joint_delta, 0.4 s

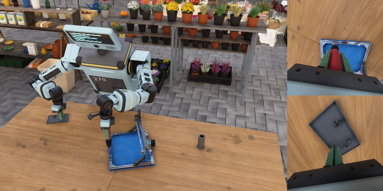R joints 75 53 -56 129 -113 101 153, 390 -239 32, -1 1 -100, -100 -4 1, 3. L joints 117 29 -73 68 80 -101 142, 643 227 179, 5 1 -100, -96 -26 -5, 31. Torso joints 362. Base. Camera 1747 778 1190, -81 -25 -53, -28 96 -2

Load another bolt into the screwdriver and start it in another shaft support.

R538459493504517472267497 L514511543542553459499469 B500500500
